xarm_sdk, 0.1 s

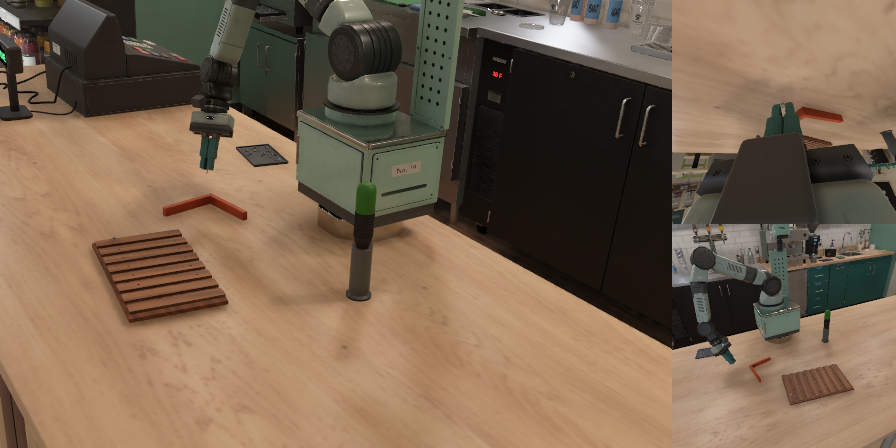R 203 -348 57, 33 35 -88, -73 68 0, 6. Camera 1018 1282 736, -54 -73 -41, -82 57 6
arm.set_servo_cartesian([203.0, -347.5, 57.5, -179.7, 28.7, -132.7])
arm.set_gripper_position(54)

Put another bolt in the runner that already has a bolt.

arm.set_servo_cartesian([245.4, -313.7, 58.2, -179.9, 20.4, -126.8])
arm.set_gripper_position(0)
